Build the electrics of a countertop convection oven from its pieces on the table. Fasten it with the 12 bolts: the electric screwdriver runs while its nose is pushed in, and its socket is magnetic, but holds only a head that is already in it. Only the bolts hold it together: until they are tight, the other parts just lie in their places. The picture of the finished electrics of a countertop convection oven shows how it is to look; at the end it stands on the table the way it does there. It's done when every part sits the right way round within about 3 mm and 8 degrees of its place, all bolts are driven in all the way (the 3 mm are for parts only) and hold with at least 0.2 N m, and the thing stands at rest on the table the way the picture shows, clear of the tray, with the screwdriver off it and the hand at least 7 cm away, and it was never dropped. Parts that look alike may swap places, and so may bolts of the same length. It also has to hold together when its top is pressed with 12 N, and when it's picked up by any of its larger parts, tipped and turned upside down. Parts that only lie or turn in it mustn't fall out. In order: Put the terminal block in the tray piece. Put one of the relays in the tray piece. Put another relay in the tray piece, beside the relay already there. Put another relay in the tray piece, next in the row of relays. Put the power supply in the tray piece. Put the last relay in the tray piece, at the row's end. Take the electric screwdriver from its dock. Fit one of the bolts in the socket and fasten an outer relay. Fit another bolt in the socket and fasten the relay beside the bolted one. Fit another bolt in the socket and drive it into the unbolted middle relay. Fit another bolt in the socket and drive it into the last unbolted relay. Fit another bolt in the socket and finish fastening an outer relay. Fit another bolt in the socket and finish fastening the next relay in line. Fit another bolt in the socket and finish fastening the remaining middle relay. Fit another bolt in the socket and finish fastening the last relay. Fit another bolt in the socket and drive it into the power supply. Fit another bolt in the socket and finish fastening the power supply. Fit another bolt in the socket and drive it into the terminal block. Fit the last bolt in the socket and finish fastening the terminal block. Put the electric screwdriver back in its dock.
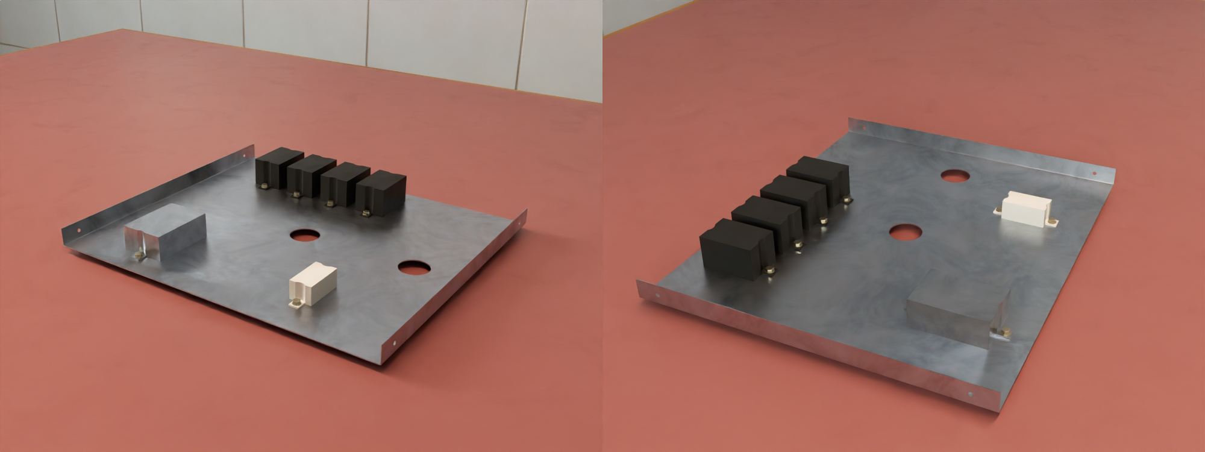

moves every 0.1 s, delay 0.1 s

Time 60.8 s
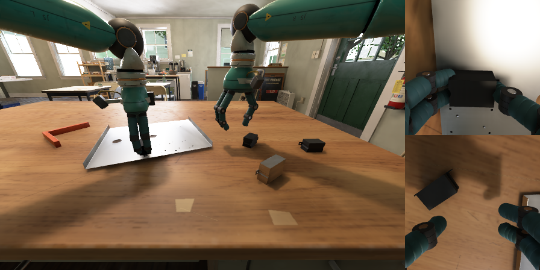C523 R524533353498600500407498464054t500464646i512535647m488535647e580477302 L461543337500600499466501594032t500524644i512475646m488475646e403468292 E500524

hold
L500500500t500490497
L499500500
hold
hold
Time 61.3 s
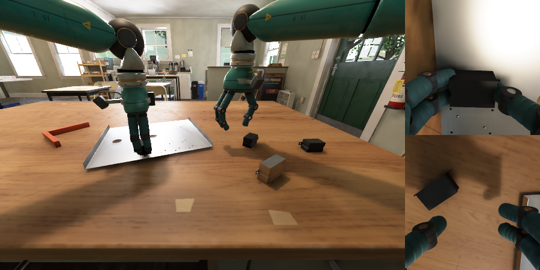C523 R524534353498600500407498464054t500464646i512535647m488535647e580477302 L461543336500600499466501594031t500524645i512475646m488476646e403468292 E500524

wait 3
Lt500493498i500505499m500505499
Lt500498500i500501500m500501500
Lt500501500i500499500m500499500
L499501500t500503500i500498500m500498500
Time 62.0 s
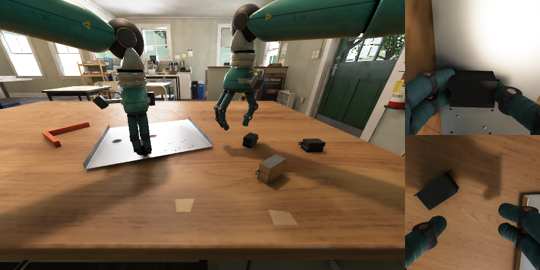C523 R524533353498600500407498464054t500464646i512535647m488535647e580477302 L461543336500600499466501594033t500525645i512474646m488475647e403468292 E500524

Lt500504500i500497500m500497500
Lt500506500i500495500m500494500
Lt500511500i500491500m500490500
Lt500508500m500492500
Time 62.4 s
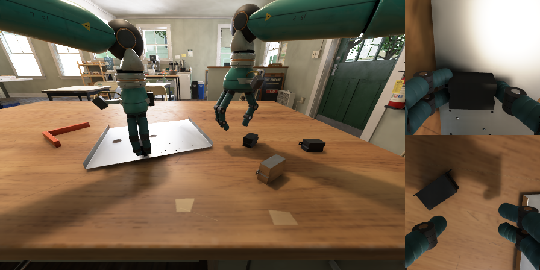C523 R524533353498600500407498464054t500464646i512535647m488535647e580477302 L460544336500600499466501594043t500530645i512470647m488470647e403469292 E500524

Li500495500
hold
L500499500t500503501i500498500m500498500
L500496500i500498500m500498500
L501491500t500506500i500494500m500494500
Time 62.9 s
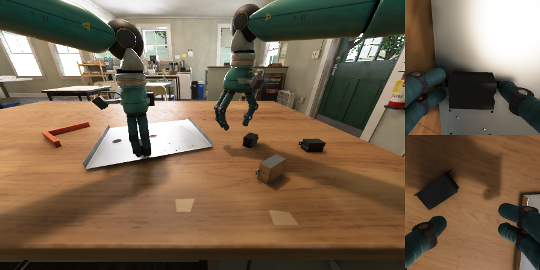C523 R524533353498600500407498464054t500464646i512535647m488535647e580477302 L461544336500600499466501594056t500537645i512464646m488464647e403468292 E500524

L501485500t500505500
L501481500t500505500i500495500m500495500
L500479501t500506500i500494500m500494500
L500481501i500495500m500495500
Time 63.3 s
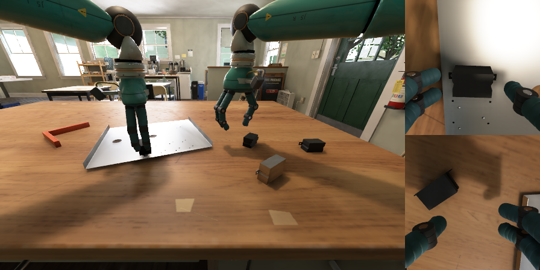C523 R524533353498600500407498464054t500464646i512535647m488535647e580477302 L461538336500600499466501594067t500543646i512459647m488459647e403466292 E500524

L499487500t500504500i500495500m500495500
L499493499
L500497499
Lt500501500
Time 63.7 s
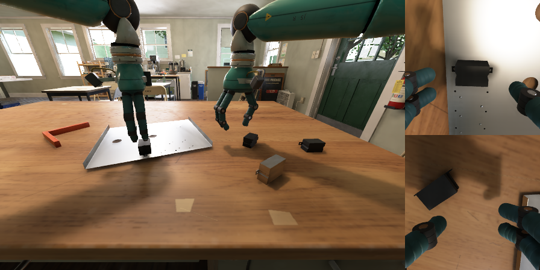C523 R524533353498600500407498464054t500464646i512535647m488535647e580477302 L460532336500600499466501594078t500548646i512453647m488453647e402463291 E500524

hold
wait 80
R501500500t500499500i500501500m500501500
R505500499500497500500
R511499498500493500500t500497500i500503500m500503500
